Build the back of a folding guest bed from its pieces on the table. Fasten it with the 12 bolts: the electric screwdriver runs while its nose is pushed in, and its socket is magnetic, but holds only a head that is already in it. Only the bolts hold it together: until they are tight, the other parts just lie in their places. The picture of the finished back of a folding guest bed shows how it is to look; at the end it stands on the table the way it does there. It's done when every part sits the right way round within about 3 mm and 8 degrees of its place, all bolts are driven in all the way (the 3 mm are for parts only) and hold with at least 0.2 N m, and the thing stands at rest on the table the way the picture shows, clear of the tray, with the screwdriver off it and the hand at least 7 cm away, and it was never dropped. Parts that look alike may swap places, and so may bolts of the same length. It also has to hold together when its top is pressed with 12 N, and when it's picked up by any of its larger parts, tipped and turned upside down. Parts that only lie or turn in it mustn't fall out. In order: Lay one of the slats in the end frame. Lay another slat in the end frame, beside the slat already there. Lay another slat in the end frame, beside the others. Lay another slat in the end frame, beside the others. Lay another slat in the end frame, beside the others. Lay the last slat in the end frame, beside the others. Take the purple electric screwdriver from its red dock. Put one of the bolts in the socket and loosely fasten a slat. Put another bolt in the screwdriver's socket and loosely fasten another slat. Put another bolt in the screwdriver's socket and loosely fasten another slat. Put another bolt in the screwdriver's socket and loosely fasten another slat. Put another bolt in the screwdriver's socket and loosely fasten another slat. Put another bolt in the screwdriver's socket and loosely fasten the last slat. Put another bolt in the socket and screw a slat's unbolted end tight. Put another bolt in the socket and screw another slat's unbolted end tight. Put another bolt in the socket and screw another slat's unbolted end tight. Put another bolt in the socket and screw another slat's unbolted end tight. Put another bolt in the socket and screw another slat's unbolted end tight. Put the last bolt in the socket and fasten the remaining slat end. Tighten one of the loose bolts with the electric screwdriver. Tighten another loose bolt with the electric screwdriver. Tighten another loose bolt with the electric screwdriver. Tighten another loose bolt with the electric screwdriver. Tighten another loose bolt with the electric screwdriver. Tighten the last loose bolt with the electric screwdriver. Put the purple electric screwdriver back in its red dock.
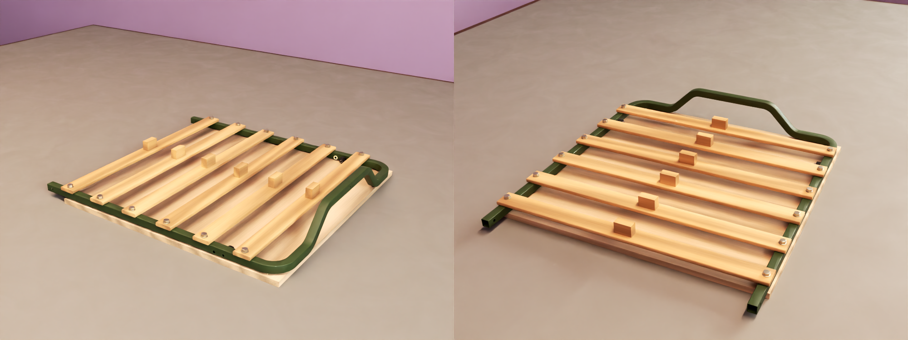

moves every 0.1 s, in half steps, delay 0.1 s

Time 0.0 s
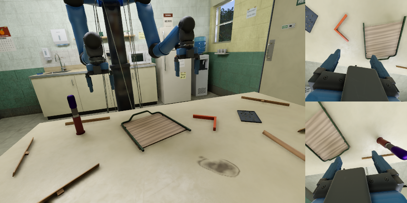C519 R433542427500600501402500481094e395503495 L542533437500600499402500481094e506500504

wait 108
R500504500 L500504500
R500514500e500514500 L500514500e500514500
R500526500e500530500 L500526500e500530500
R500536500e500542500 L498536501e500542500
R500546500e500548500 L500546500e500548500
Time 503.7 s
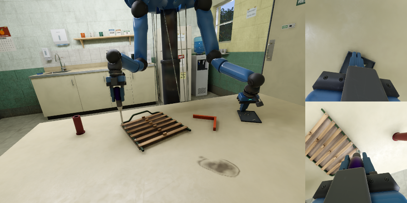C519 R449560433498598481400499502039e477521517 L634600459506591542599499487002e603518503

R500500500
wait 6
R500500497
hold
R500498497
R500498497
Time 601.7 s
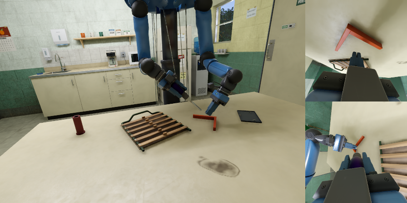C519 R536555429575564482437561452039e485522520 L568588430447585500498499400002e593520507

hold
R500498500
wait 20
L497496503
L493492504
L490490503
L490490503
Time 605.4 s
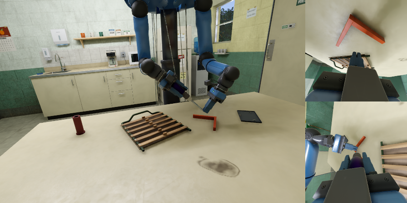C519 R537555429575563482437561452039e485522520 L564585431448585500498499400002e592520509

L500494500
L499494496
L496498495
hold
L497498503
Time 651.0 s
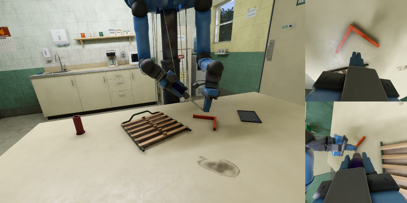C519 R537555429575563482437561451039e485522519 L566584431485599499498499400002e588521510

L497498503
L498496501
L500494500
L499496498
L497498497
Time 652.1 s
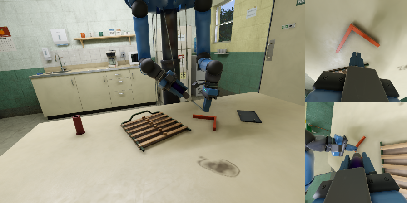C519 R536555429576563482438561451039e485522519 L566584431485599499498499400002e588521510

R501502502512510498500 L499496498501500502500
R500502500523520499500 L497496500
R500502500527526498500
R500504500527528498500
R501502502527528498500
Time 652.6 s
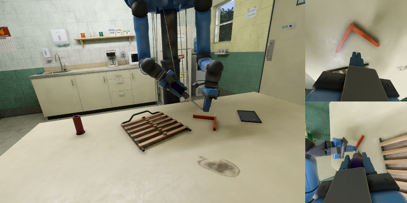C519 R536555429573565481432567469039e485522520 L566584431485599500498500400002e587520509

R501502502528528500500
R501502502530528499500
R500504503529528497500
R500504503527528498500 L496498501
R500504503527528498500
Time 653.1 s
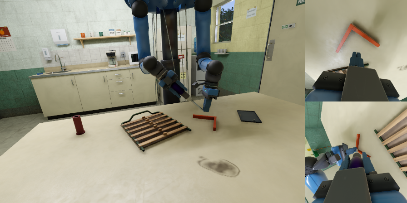C519 R535555429568570480429570506039e485522520 L566584431485599500498500400001e587520509

R501502502527528498500
R501502502527528498500
R501502502527528498500
R501502502524524498500
R503500500504504499500
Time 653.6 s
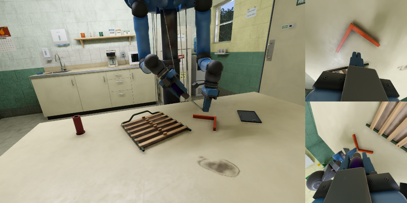C519 R535556429563575482436564542039e486522519 L565584431485599500498499400001e587520509

R503498500484484500500
R504498502479480499500
R503498503483486498500
R501500502492492499500 L498496501
R503500500
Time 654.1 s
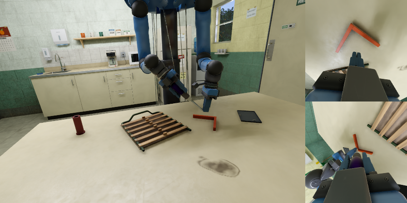C519 R535556429565574481433567532039e486522519 L565584431485599500498500400002e587520509

R503500500 L500498500
hold
hold
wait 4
L500498500
L503500500
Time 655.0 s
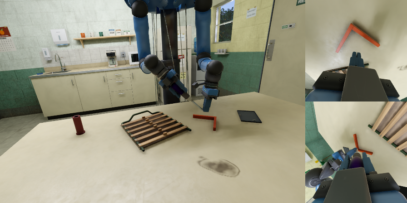C519 R535556429565574481433567531039e486522519 L565584431485599500498499400002e587520509

L503498500
L503498497
L499498498
L497502503
L497500505
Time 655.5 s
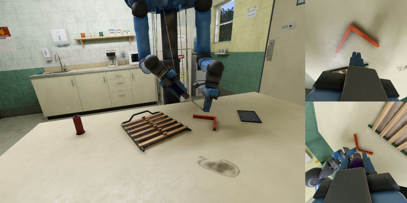C519 R535556429565574481433567531039e486522519 L566584431485599500498500400002e588520509

L499496506
L503496500
L503496497
L500498497
L496502498
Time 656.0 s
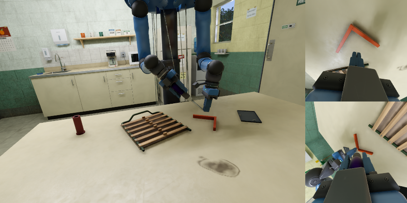C519 R535556429566573481433568531039e486522519 L566584431485599500498500400002e588520509

L496500501
L498498504
L500496503
L503494500
L502496499
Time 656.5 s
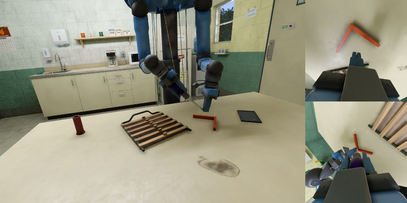C519 R535556429565574481433567531039e486522519 L566584431485599500498499400002e588520509

L499500498
L497500500
R501498502500498500500 L498498501
R501498502490490500500
R503496500480478501500
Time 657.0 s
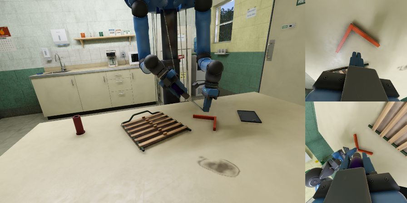C519 R535556429565573481432568529039e486522519 L566584431485599500498500400002e588520509

R503496500474474500500 L498496501
R503496500473472502500
R503498500473472502500
R503498500473474502500
R504498502473474502500
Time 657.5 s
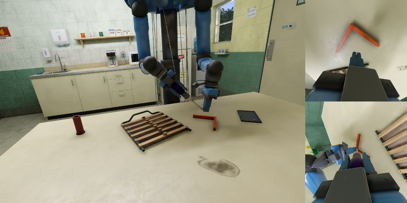C519 R536555429570569481429570494039e485522520 L566584431485599500498499400002e588520509

R504498502473472502500
R501496502473472502500
R501496502474474500500
R503496500474474500500
R503496500472472500500
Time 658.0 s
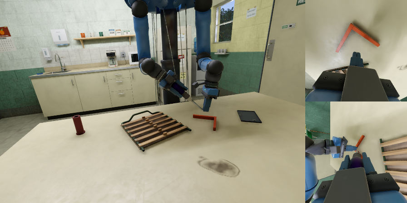C519 R537555429575564482435564458039e485522520 L565583431485599500498499400000e588520509

R503496503472472500500 L498498501
R503496503474476500500
R501498502492492499500
R499498498512514498500
R499498498519522498500
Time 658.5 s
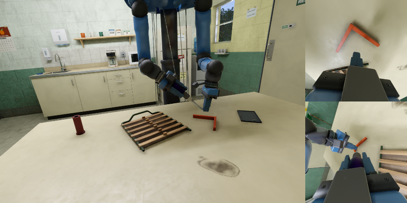C519 R537555429577562485444555438039e485522518 L565583431485599500498499400000e588520509

R502500499517518499500
R502500499509512498500
R502498499
hold
hold
hold
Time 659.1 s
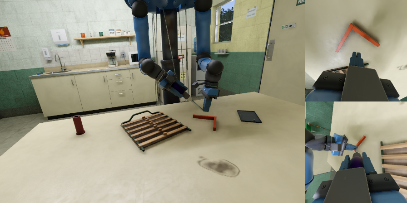C519 R537555429575563483438561451039e485522519 L565583431485599500498499400002e587520509

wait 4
L498500501
L504504499
L513512500
L520518499
L520518496
L513510497
L504504499
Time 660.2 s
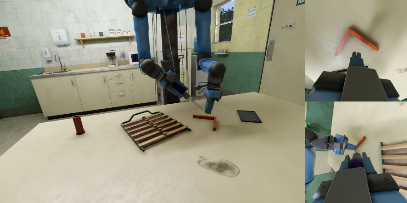C519 R537555429576563482438561451039e485522519 L569587430484599500498500400002e588520509

R498498501
hold
hold
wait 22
L498496501
L496492501
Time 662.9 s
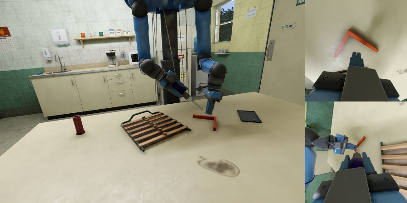C519 R537555429576563482438561451039e485522519 L569587430485599500498499400002e588520509

L493490501
L492488499
L490490500
L491492502
L495492504
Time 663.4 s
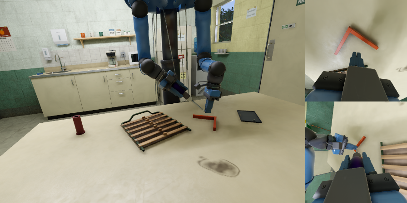C519 R537555429576563482438561451039e485522519 L567585430485599500498499400002e588520509

L497494503
L496496501
hold
L498496501
L500496500
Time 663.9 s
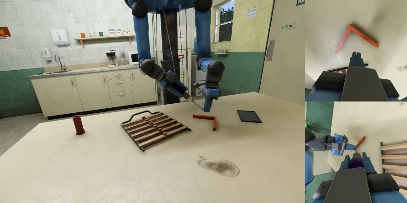C519 R537555429576563482438561451039e485522519 L566584430485599500498499400002e588520509

hold
L500498503
hold
L500496500
hold
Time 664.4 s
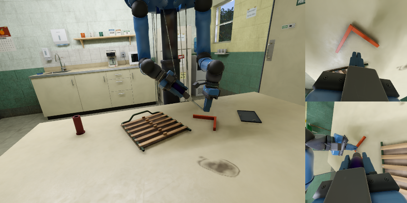C519 R537555429576563483438561451039e485522519 L566583430485599500498499400002e588520509

L499498498
L497500500
L496498501
L498498504
L500498503
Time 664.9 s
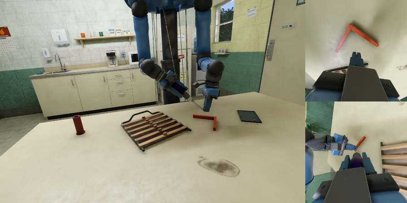C519 R537555429576563482438561451039e485522519 L566583430485599500498499400002e588520509

L501498502
L502498499
R500498500506506501500
R497500500518518500500
R497500500526526500500
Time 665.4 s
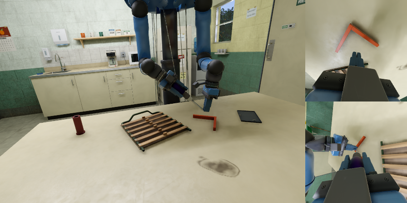C519 R537555429575564482436563456039e485522519 L566583430484599500498500400002e588520509

R497500500527526498500
R497500500527526498500 L498498501
R497500500527528498500
R498500501527528498500
R498500501526528497500
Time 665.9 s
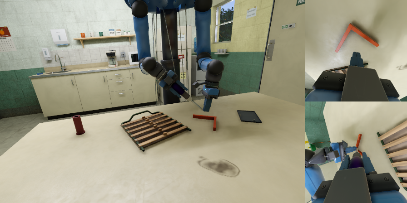C519 R536555429571568481430570491038e485522519 L566583430485599500498499400000e588520509

R498500501527528498500
R498500501527528498500
R498500501527526498500
R500502500524528498500
R498502501524528498500
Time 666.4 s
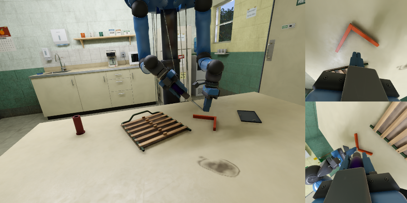C519 R535556429566573482433568528038e486522519 L566583430485599500498499400001e588520509

R498500501527528498500 L498496501
R499500498514514499500
R502500499490492500500
R502498499478482502500
R502498499481482502500
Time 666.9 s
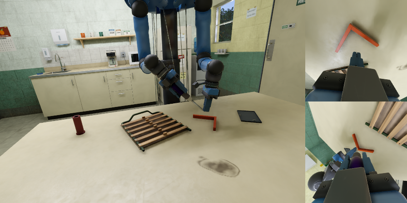C519 R535556429565574483436566540038e486522518 L566583430485599500498499400001e587520509

R502498499487488500500
R502500499493496501500
hold
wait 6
L501498502
hold
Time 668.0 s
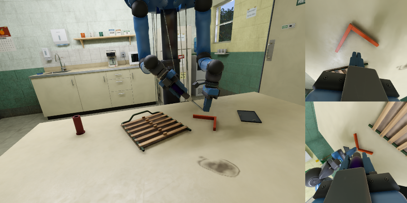C519 R535556429566573483433568531038e486522518 L566583430485599500498499400002e587520509

L503500500
R500498500 L503498497
L502498499
L498500501
L497502505
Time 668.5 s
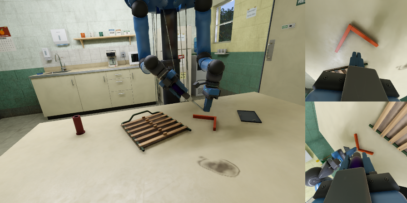C519 R536556429566573482434568530038e486522519 L566583430484599500498499400002e588520508

L499500506
L502496506
L503494500
hold
L499500498
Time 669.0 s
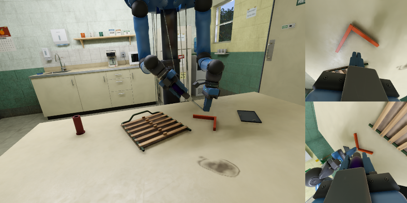C519 R536556429566573483433568530038e486522518 L566583430485599499498499400002e588520509

L498502501
L501500504
L501498504
L501496502
hold
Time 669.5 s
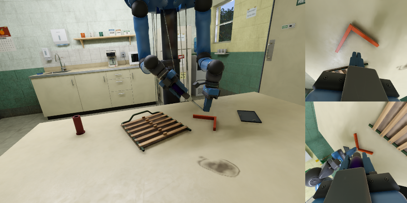C519 R536556429566573483433568530038e486522518 L566583430485599499498499400002e588520509

L499498498
L497500500
hold
R501498502493496501500 L500498503
R501498502483484501500
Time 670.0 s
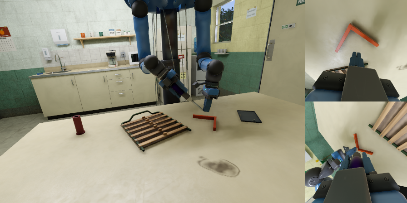C519 R535556429566573482433568530038e486522519 L566583430485599500498499400002e588520509

R501496502474476500500
R503496500471474503500 L498498501
R503496500471474503500 L498500501
R502498499472474500500
R502498499472474500500
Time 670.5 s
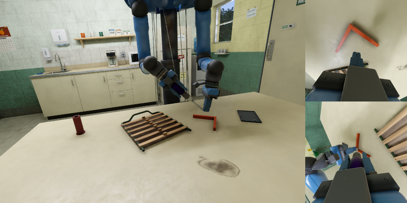C519 R536556429569570481429571500038e485522520 L566583430485599500498499400000e588520509

R503496500473474502500
R503494500471474503500
R503496500472474500500
R503496500472474500500
R501496502472476500500
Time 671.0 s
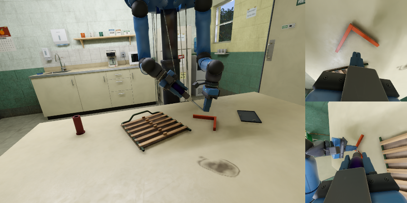C519 R536555429574565483434566464038e485522519 L566583430485599500498499400000e588520509

R501496502472476500500
R503496500472474500500
R503498500482484500500
R502500499504506499500 L498498501
R502500499517520499500
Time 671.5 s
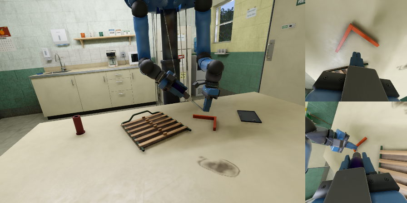C519 R537555429577562485445554436038e485522518 L566583430485599500498499400000e588520509

R500500500517522499500
R500500500512516498500
hold
hold
R502498499499502498500
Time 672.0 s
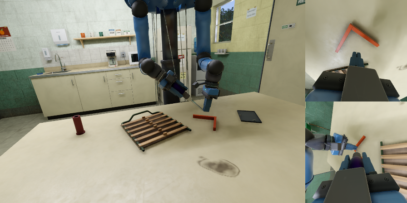C519 R537555429575564484438561451038e485522519 L566583430485599500498499400001e588520509

hold
L498498501
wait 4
L503502500
L511508501
R500498500 L517516502
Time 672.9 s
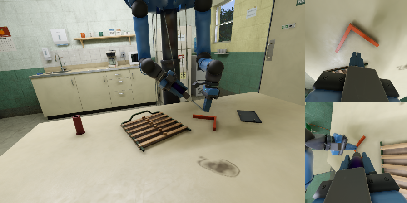C519 R537555429575564483438561451038e485522519 L566583430485599500498499400002e588520509

L518520503
L513514503
L506508501
hold
R498496501503500500500
